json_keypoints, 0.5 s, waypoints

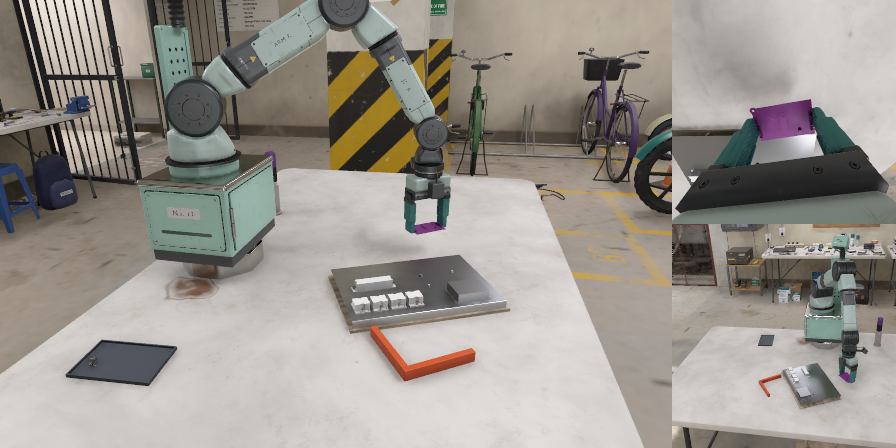R 479 134 843, 0 0 -100, 81 59 0, 77. Camera 550 -932 1271, -25 89 -37, 97 26 -2
{"arm": {"points": [478.7, 133.7, 963.5, 439.8, 105.2, 843.5, 518.1, 161.9, 843.5]}}

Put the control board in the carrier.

{"arm": {"points": [514.8, 19.2, 960.9, 473.5, -4.7, 841.2, 555.3, 42.1, 840.7]}}
